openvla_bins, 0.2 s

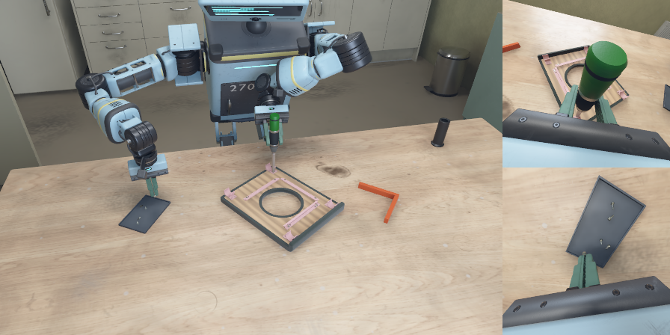R -309 77 1270, 3 80 60, -95 21 -22, 2. L 75 -86 1306, 8 94 -34, -100 7 -6, 31. Base. Camera 876, -1 -80 -60

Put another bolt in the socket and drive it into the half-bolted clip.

142 125 125 132 173 152 1 128 129 129 128 128 128 0 128 128 128
